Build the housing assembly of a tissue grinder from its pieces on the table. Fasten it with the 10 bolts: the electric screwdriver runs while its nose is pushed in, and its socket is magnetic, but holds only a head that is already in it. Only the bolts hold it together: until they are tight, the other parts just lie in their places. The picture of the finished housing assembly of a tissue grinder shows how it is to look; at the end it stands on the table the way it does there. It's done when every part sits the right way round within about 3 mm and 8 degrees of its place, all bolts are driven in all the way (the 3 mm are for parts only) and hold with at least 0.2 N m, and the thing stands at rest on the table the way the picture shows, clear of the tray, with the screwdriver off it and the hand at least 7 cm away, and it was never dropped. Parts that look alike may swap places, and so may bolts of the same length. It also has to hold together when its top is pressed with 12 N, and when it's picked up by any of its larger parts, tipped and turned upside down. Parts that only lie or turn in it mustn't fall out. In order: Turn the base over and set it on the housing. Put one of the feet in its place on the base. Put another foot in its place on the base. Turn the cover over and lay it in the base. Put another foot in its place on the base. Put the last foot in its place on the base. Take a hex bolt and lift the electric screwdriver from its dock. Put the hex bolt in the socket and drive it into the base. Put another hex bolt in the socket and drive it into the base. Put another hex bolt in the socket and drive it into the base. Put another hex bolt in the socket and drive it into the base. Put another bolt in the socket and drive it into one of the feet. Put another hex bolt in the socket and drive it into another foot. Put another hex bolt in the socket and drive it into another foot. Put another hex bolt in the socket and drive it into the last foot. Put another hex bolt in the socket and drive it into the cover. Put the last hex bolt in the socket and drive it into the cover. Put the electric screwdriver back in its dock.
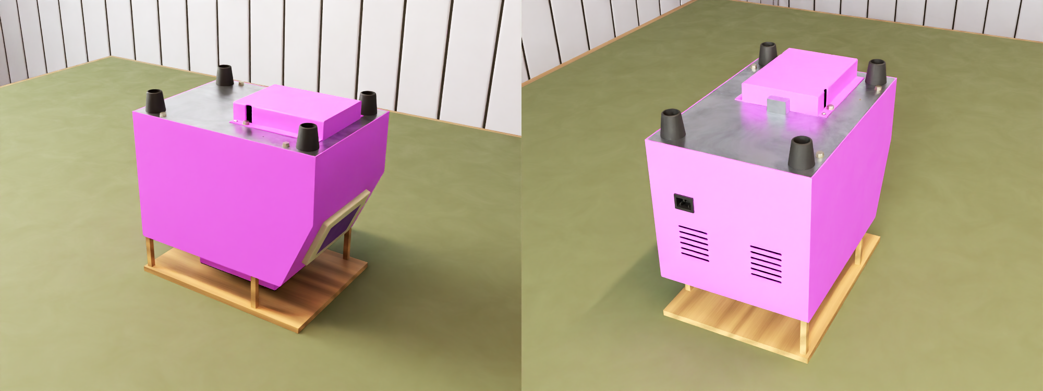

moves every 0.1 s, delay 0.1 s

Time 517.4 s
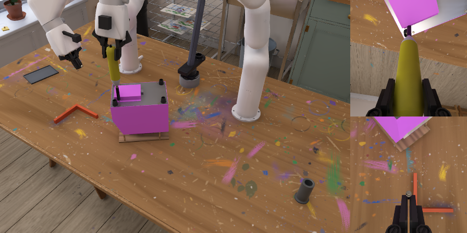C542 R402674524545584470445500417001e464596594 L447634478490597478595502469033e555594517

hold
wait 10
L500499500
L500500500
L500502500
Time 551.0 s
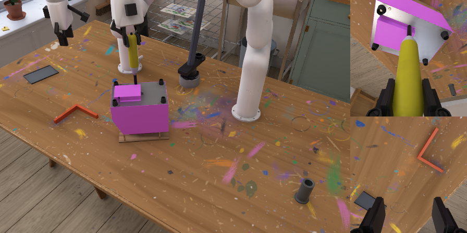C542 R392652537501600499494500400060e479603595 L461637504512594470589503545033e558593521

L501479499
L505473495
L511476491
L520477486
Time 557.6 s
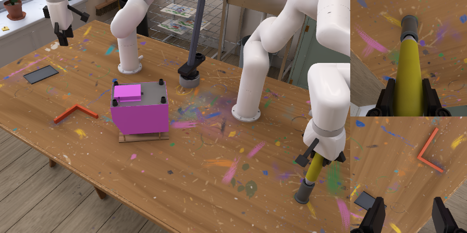C542 R392652537501600499494500400060e479603595 L607680408524596516440501580033e610599501

L500502499
L500501499
L500500499
hold
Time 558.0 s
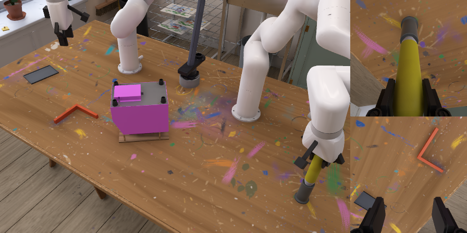C542 R392652537501600499494500400060e479603595 L607681408524596517440501580033e610600500

hold
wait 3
L500500500500500500537
hold
hold
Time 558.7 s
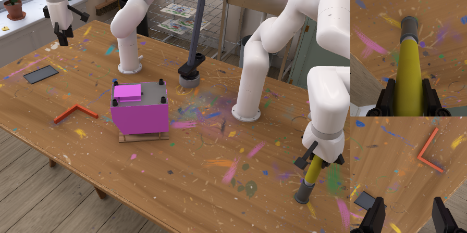C542 R392652537501600499494500400060e479603595 L607681407524595517440501580033e610600500

hold
hold
hold
hold
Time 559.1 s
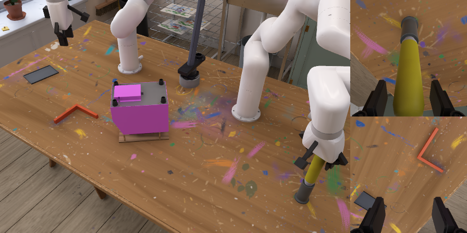C542 R392652537501600499494500400060e479603595 L607681407524596517440501580059e610600500

hold
L500499500
L499496500
L499490500
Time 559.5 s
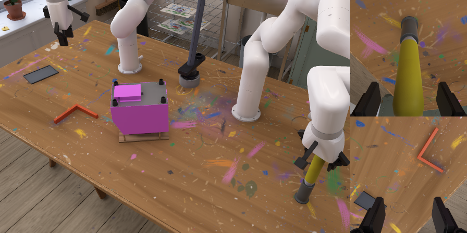C542 R392652537501600499494500400060e479603595 L607681408524596517440501580070e610600500

L499483500
L500476500
L500470500
L500467499
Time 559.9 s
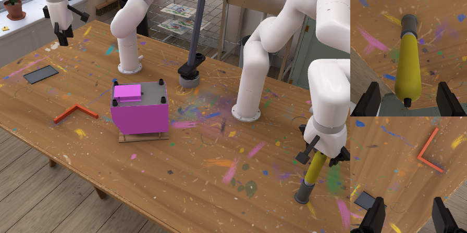C542 R392652537501600499494500400060e479603595 L607675408524596517440501580070e608599501

L501469500
L501477501
L501484501
L499491500
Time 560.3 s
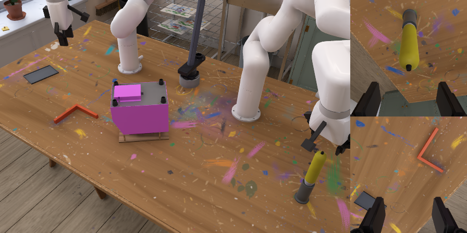C542 R392652537501600499494500400060e479603595 L607662407524596516440501580070e605597502

hold
hold
hold
hold
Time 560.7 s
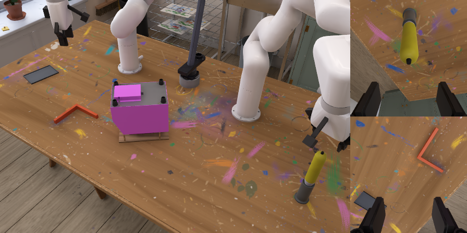C542 R392652537501600499494500400060e479603595 L607660407524596517440501580070e605597502

hold
hold
hold
hold
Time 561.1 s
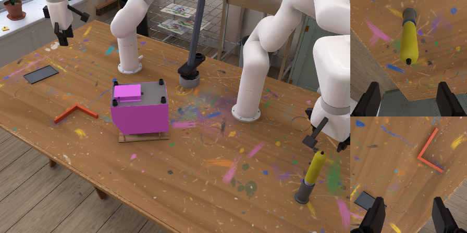C542 R392652537501600499494500400060e479603595 L607660407524596517440501580070e605597502

hold
hold
hold
hold
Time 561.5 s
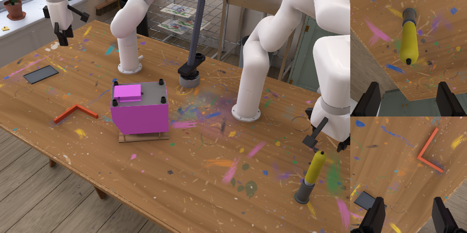C542 R392652537501600499494500400060e479603595 L607660407524596517440501580070e605597502

done
